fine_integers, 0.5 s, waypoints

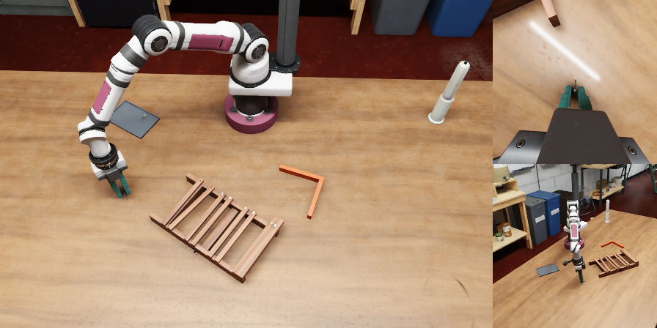R 314 -349 15, 12 7 -99, 54 -84 0, 13. Camera 903 62 1084, -55 -5 -84, -6 100 -3
31431,-34860,1523,-29727,-8632,-2040,1309

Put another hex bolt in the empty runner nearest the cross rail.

31409,-34910,1446,-26437,-7823,-10176,1309
